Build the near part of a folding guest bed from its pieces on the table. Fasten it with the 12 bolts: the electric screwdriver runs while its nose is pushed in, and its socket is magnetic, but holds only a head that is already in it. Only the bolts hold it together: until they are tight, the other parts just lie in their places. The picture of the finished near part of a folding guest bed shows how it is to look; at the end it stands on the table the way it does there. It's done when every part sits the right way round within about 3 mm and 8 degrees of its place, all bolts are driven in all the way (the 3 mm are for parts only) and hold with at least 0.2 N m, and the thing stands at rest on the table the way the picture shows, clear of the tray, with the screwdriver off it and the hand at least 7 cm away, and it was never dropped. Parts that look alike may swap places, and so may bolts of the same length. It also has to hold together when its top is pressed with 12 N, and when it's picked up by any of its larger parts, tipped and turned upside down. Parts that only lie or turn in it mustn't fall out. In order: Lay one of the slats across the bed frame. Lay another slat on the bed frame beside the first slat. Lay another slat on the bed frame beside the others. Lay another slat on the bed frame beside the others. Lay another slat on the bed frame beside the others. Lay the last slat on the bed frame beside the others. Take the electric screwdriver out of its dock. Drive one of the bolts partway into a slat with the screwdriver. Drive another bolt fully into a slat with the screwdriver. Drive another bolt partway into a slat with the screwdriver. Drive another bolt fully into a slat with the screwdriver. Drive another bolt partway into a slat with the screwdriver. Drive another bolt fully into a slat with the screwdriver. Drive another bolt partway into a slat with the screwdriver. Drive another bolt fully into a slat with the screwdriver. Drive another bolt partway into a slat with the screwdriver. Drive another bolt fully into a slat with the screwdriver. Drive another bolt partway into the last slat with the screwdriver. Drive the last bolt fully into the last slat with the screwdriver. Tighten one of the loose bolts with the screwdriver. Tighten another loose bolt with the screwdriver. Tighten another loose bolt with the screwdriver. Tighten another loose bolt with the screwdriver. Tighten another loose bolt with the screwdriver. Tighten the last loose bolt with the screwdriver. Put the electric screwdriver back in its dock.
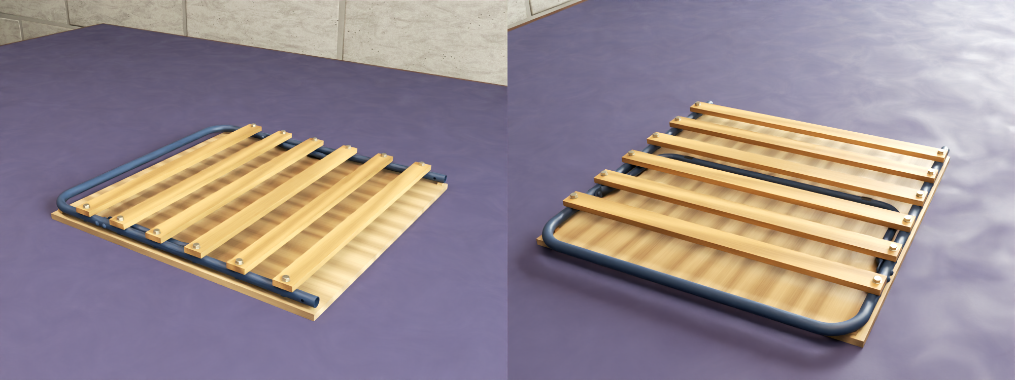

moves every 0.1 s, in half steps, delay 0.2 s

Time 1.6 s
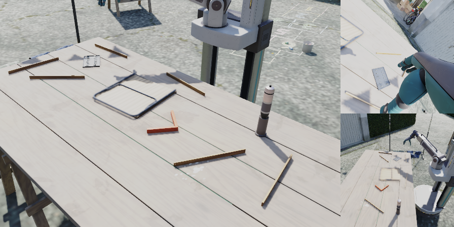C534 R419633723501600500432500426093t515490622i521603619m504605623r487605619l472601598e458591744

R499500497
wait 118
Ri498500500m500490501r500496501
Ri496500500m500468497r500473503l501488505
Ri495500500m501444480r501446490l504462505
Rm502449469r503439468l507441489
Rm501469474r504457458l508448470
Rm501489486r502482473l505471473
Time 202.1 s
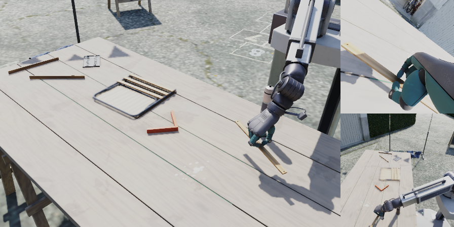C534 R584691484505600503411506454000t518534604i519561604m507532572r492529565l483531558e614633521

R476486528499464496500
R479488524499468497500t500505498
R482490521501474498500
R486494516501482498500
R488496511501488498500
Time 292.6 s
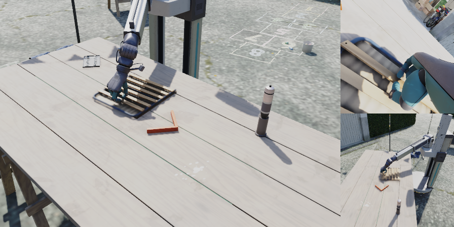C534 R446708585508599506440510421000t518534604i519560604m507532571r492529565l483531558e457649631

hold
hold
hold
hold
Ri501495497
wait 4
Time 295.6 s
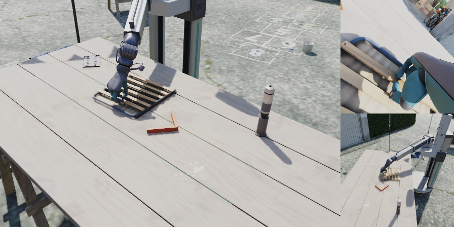C534 R446708585508599506440510420000t517534604i519561604m507532571r492529565l483531558e457649631

R498498499500498500500
hold
R497500501
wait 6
Rt500503498i501496498
Rt500501500i500499500r500500499
Rt500499500i500501500r500500501
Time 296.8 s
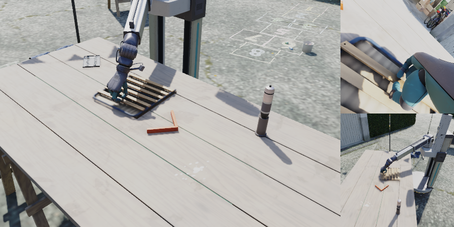C534 R446708585508599506441510420000t517534604i519561604m507532571r492529565l483531558e457649631

Rr499500500
Rt500498500i500502500r500500499
Rt500496500i499504501m500501507r500500503l500500505
Rt500494501i499506501m500502509
Rm499502509r499501510l500500507
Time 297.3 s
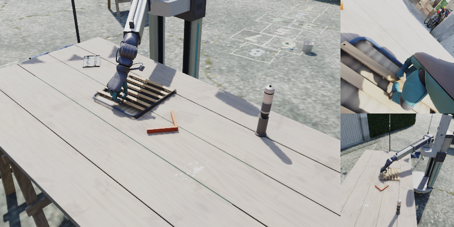C534 R446708585508599506441510420000t517533604i519562604m507532572r492529565l483531558e457649631

Rt500497499m499503508l499501507
Rt500499499m500502506r499502506
Rm500501503r500501503l500502505
Rm500501502r500501502l500501503
hold
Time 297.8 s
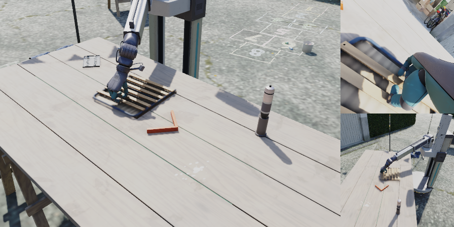C534 R446708585508599506441510420009t517527604i518568605m506536585r491531577l482532568e457649631

hold
Rm500500501
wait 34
R498492499
R498480499
R498470499
R497462501
R497464501
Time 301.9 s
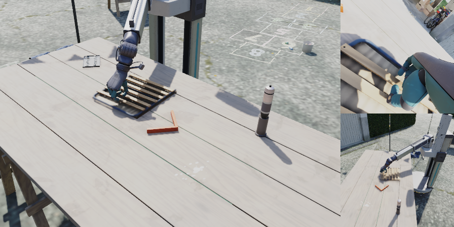C534 R446705585508599506441510420010t517527604i518568605m506536587r491531578l482532570e457648631

R497470501
R498478499
R498486499
R498492499
R497496501
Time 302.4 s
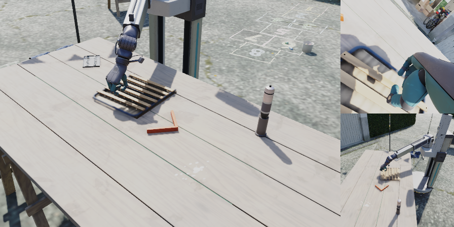C534 R446698585508599506441510420010t517527604i518568605m506536587r491531578l482532570e457641631

hold
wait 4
Rt501498503i499504505
Rt502488512i498515513
Rt500476516i498527513
Rt498469513i499526507
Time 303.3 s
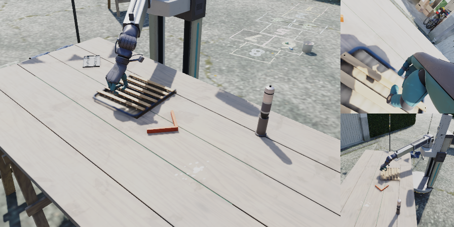C534 R445697585508599506441510420013t518526606i517571609m506536587r491531578l482532570e457640631

Rt499476506i500520501
Rt499486501
hold
Rt498498500
hold
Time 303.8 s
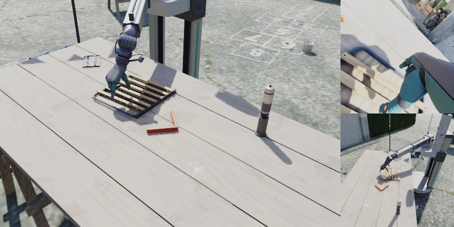C534 R445697585508599506441510420063t517491622i515603619m506536587r491531578l482532570e457640631

hold
R498492499499500502500t499504500i500497501
R499478502497500503500t500508500i500494502
R499480502494500506500t500510500i500491503
R497494503493502508500t500510500i500490503
R497510501493502508500t500511500i500490502
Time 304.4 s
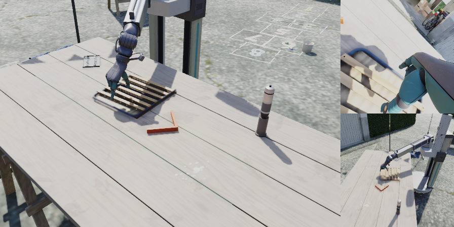C534 R445695585506600505441507420057t515496622i516599620m506536587r491531578l482532570e458638632

R499518502494502506500t500511500i500490502
R499518502t500509500i500490501
R497514501499500502500t500507500i500490501
R498508499499500502500t500505500i500490500
Rt499505500i499490500
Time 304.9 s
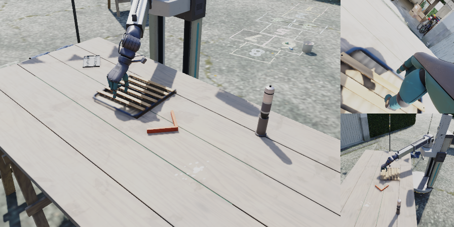C534 R445698585501600500440500420033t515511622i516583623m506536587r491531578l482532570e460642635

Rt499505500i499493500
Rt500507500i500494500
Rt500507500
Rt500507500i500498500
Rt500501499i500495499m500500499r500500499
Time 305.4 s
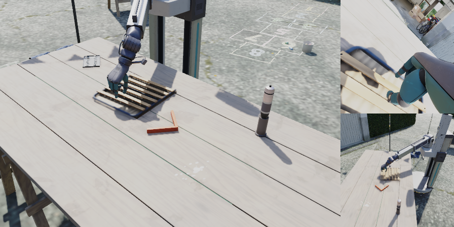C534 R445698585500600500440500420018t515520622i515570623m506536587r491531578l482532570e461643635

Rt500502500i499500500m500501500r499500500
Ri500501500m500500501r500500501
Rt500502500m500500501r500500501
hold
Rr500500499
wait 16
R497508501500498500500
R497520503500494500500
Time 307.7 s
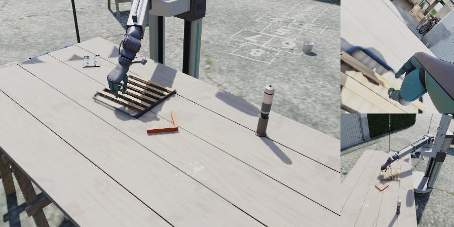C534 R445698585500600500440500420011t515526622i515569623m506536587r491531578l482532570e461643635

R495528502498494499500
R495528502498496499500
R497524501500498500500
R497516501
R498508499
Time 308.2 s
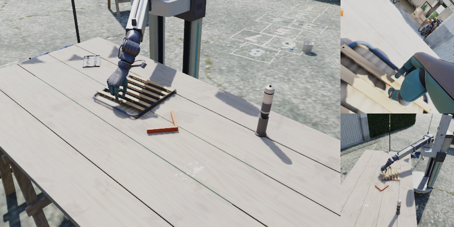C534 R445704586500600499443499418011t515526622i515569623m506536587r491531578l482532570e460647635

hold
R497500501t500501500i500501500
Rt500504500i500497500
Rt500505500i500496500
Rt500505500
Rt500505500i500496500
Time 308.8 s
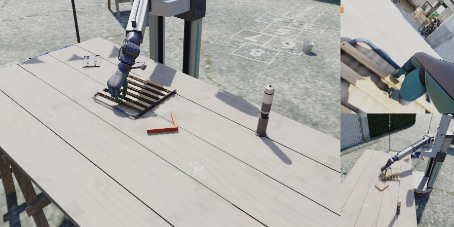C534 R445706586500600499443499418010t515527622i515568623m506536587r491531578l482532570e459649635

Rt500504500i501495499
Rt500504500i501495499
Rt500502499i500498500m500500499
Rt501507497i501494499m500499497r500499497l501500498
Rt501508497i501492499m500498496r500499496l501499496
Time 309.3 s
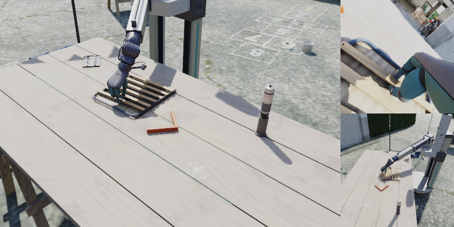C534 R445706586500600499443499418002t515533623i516563622m506536587r491531578l482532570e459649635

Rt501508497m500498496r500499496l502499496
Ri501491498m500498496r500499496l502499496
Rt501509497i501492498m500498496r500499496l501499496
R500498500m500499496r500499496l501499496
R500494500m500499496r500499496l501500497
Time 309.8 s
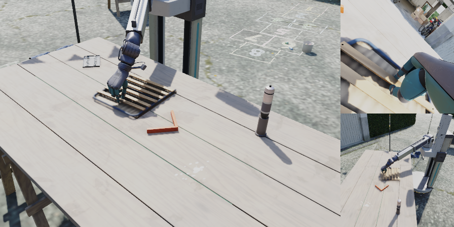C534 R445706586500600499443499418000t515534622i516562622m506534582r491530574l483531565e459649635

R498492499m500499496r500499496l501500497
Rm500499496r500499496
Rm500499496r500499496
Rm500500496r500500496l500501499
hold
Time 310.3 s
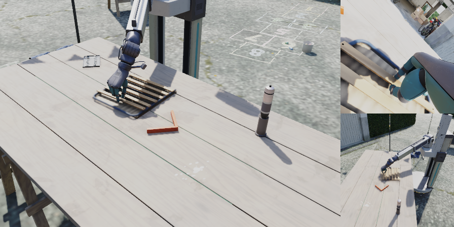C534 R445705586500600499443499418000t515534622i516562622m506532576r492529569l484530559e460649635

Rm500500498
Rr500501497
R498498499500504500500
R498498499500506500500
R500500500
R500502500500502500500
hold
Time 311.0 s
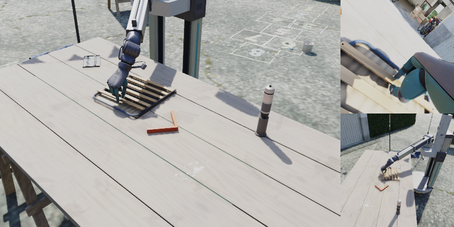C534 R445705585500600499441499419000t515534622i516562622m507532572r492529565l483531557e460648635

hold
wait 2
Rt501508498
hold
R497500501
Rt501509497
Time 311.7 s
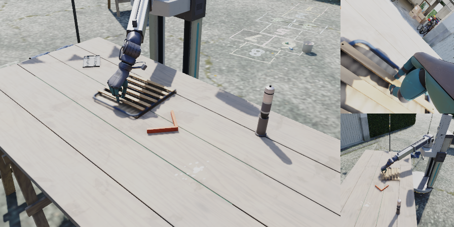C534 R445705585500600499440499420000t515533622i516562622m507532572r492529565l483531557e460649635

R497502501
hold
R499502502
R499502502
R498502499
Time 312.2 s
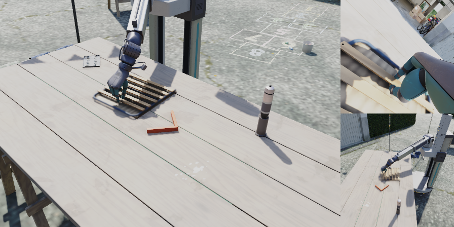C534 R445706586500600499440499420000t515534622i516562622m507532572r492529565l483531557e460649635

R498502499
R498504499
hold
R497498501
hold
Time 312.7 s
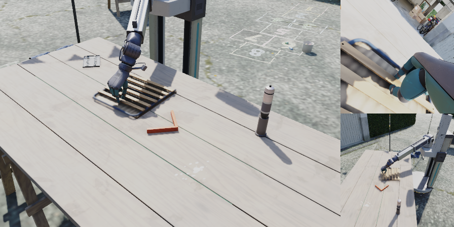C534 R445706585500600499440499420000t515534622i516562622m507532572r492529565l483531557e460650635

hold
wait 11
Rt501507498i501493499
Rt500503499i500497499r500500499l500500501
Rt500499500i500499500r500500501l501500500
Ri500501500r499500500l501500500
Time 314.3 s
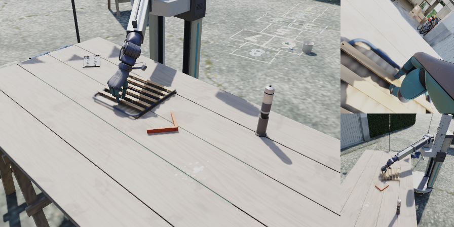C534 R445706586500600499440499420000t515534622i516563622m507532572r492529565l483531557e460649635

Rt500499500r500500499l500500499
Rt500499500i500502500r500500499l499500500
Rt500495500i500504500m500501506r500500503l499500502
Rt500495500m500502509r500501508l499500507
Rm500502509r500501508l499501507
Rm500503508r500502508l499501507
Rm500502506r499501506l500501506
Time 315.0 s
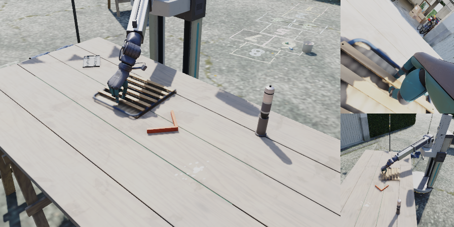C534 R445706586500600499440499420007t515528622i516567623m507533579r492530570l483531562e460649635

Rl500501505
Rm500501502l500501504
Rl500500502
hold
Rl500500501
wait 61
R498494499
R498480499
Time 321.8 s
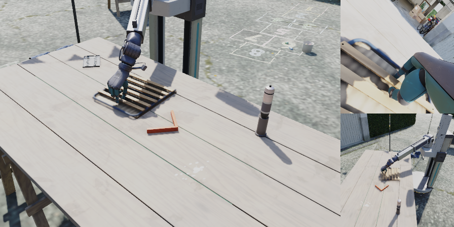C534 R445706586500600499440499420009t515528622i516567623m507536586r491531578l482532570e460649635

R498466499
R498464499
R498468499
R499478502
R499486502
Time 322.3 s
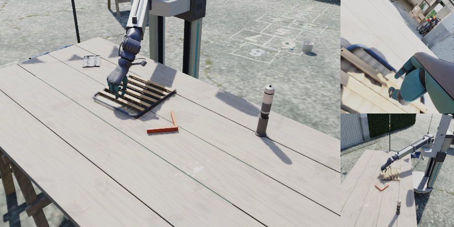C534 R445700585500600499440499420009t515528622i516567623m507536586r491531578l482532570e460645635

R497492501
hold
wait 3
Ri499501500
Rt500496501i500506500m499502504r500500501
Rt500485503i501518500m498512519r500503513l500501506
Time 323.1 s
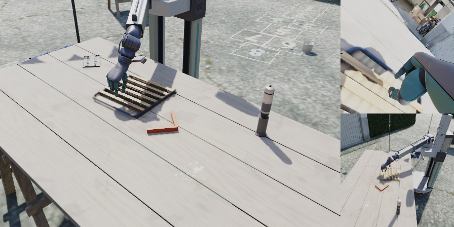C534 R445697586500600499440499420009t515528622i516567623m507536586r491531578l482532570e460642635

Rt500472502i503528498m498539534r498521534l497513524
Rt500470499i505528496m498559530r496555540l492540534
Rt500477497i505518496m499547515r497565526l491560522
Rm501527502r499550506l492554503
Rm500514499r500524497l498530493
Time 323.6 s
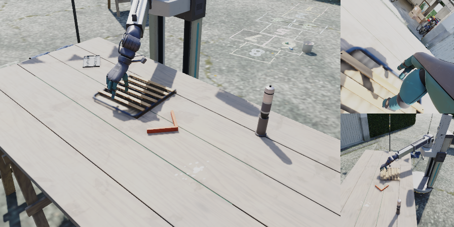C534 R445697586500600499440499420079t515498624i519599620m504584623r488568620l476558603e460642635

Rr500509497l500512495
hold
hold
hold
hold
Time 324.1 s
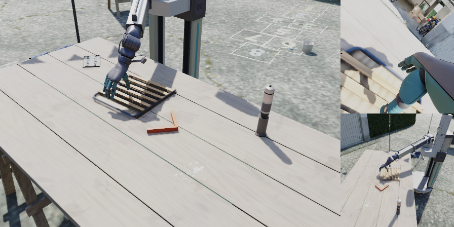C534 R445697586500600499440499420093t515490622i521603619m504605623r487605619l472602598e460642635

R498490499
R498478499
R498474499
R499476502
R499482502
R498486499
hold
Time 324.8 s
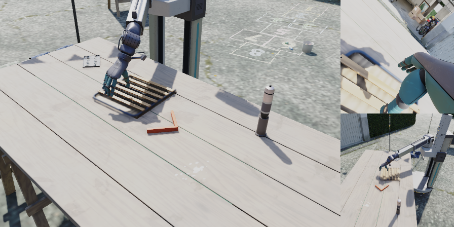C534 R445693586500600499440499420093t515490622i521603619m504605623r487605619l472602598e460638635

hold
hold
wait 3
B497500500
B490500500
B485500500
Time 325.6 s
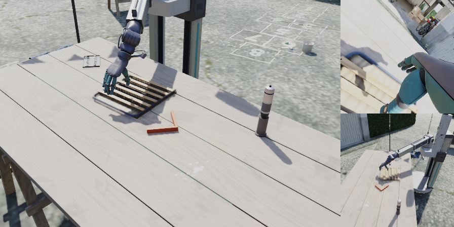C534 R445691585500600499440499420093t515490622i521603619m504605623r487605619l472602598e460636635

B489500500
B496503500
B500510500
B500519500
B499527500
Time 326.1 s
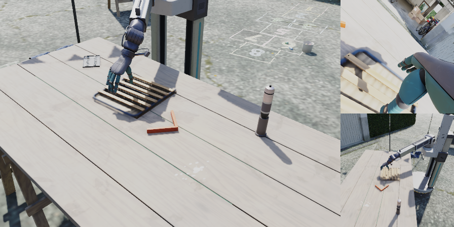C534 R448690589500600499440499420093t515490622i521603619m504605623r487605619l472602598e464636638

R502498501 B498534500
B498541500
B499548500
B499553500
B498557500
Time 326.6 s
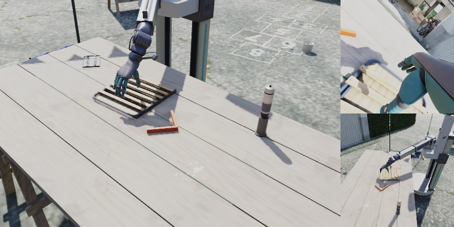C534 R459691579500600499440499420093t515490622i521603619m504605623r487605619l472602598e475636628

B498560500
B498562500
B498562500
B498561500
B499559500
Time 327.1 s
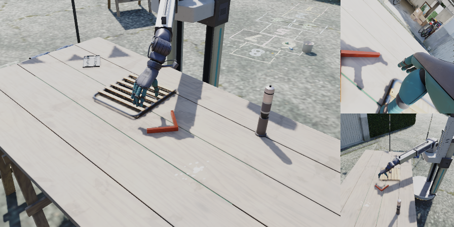C534 R482691559500600499440499420093t515490622i521603619m504605623r487605619l472602598e498636608

B499555500
B498551500
B498545500
B499538500
B499530500
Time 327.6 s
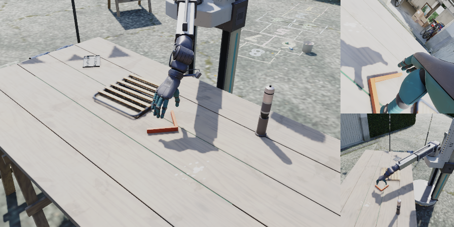C534 R504691539500600499440499420093t515490622i521603619m504605623r487605619l472602598e520636589

B499522500
B500514500
hold
hold
hold
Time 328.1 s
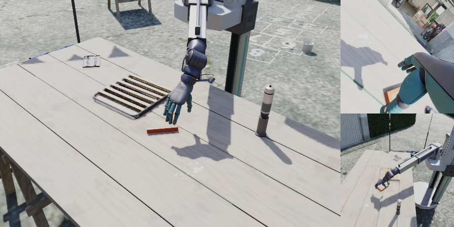C534 R515691530500600499440499420093t515490622i521603619m504605623r487605619l472602598e531636580

hold
hold
hold
hold
hold
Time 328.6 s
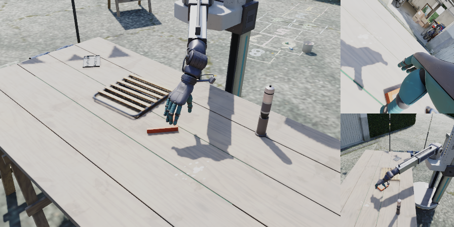C534 R515691529500600499440499420093t515490622i521603619m504605623r487605619l472602598e531636579

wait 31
R504488501499498502500
R512472502500496506500
R525448507502492513500
R537428509502488518500
R549416511503484522500
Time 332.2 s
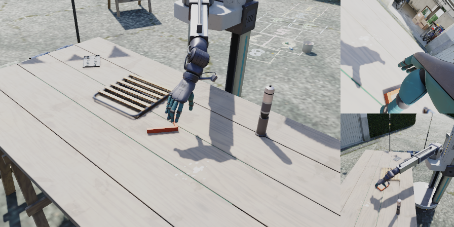C534 R517687530496600499442497419093t515490622i521603619m504605623r487605619l472602598e533634580

R557414511504480527500
R564416511504478531500
R566422512504478531500
R568430513504478531500
R566436510502478530500
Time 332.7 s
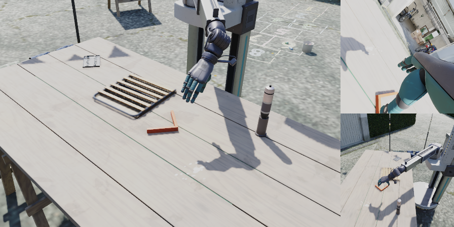C534 R531665532473596500458488410093t515490622i521603619m504605623r487605619l472602598e549619584

R566444510502478530500
R566448510504478531500
R566452510504478531500
R566456510504478531500
R567462508504478531500
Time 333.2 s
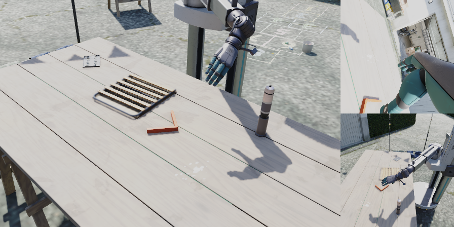C534 R548649535448585494481482403093t515490622i521603619m504605623r487605619l472602598e569610590

R567470508504478531500
R567476508502478530500
R567480508502478532500
R569486507502478532500
R570494505504478531500
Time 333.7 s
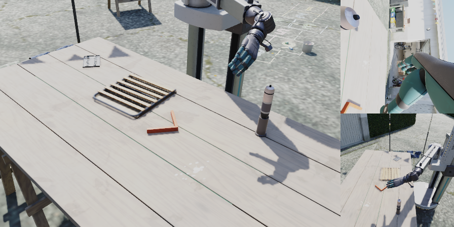C534 R566640537428568484506483402093t515490622i521603619m504605623r487605619l472602598e588608596

R570500505504478531500
R570504505504476531500
R572508506502476530500
R569514507502478530500
R570522505504478531500
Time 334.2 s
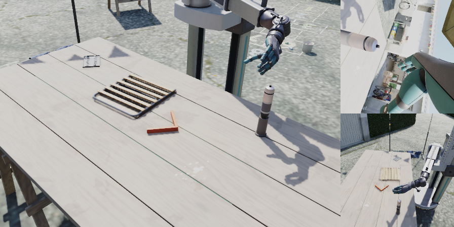C534 R585639538416545469530492405093t515490622i521603619m504605623r487605619l472602598e604613602

R572530506504478531500
R572544506503478528500
R570560505503478528500
R556580504503482522500
R535596504501490515500
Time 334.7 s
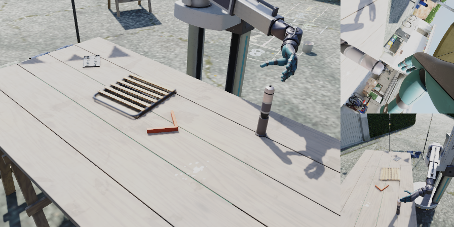C534 R604646539414522453549506413093t515490622i521603619m504605623r487605619l472602598e618624607

R516604501502494507500
R503606499
R496596499
R496582501
R497562501
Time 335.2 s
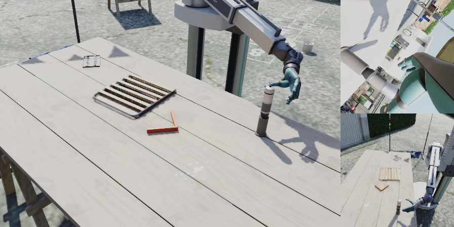C534 R611671539416514447554512417093t515490622i521603619m504605623r487605619l472602598e625648608

R497542501
R498526499
R496518499
R496508499
R497502501
